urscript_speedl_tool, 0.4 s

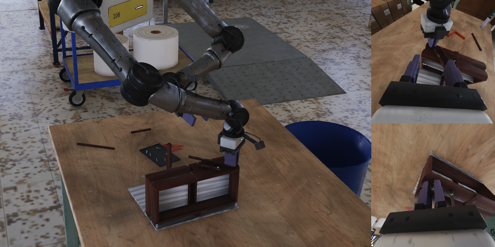R 175 992 1637, 0 100 0, -44 1 -90, 10. L 67 900 1765, 60 36 -71, -76 0 -65, 54. Base. Camera 1174, 1 46 89, 100 -2 0

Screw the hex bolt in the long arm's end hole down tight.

speedl(in_tool([0.000, -0.002, 0.000, 0.00, 0.00, -1.25]), a=5) # right
rq_move(255) # right
speedl(in_tool([0.000, 0.000, 0.000, 0.00, 0.00, 0.00]), a=5) # left
rq_move(108) # left
set_base([0.000, 0.000, 0.000])
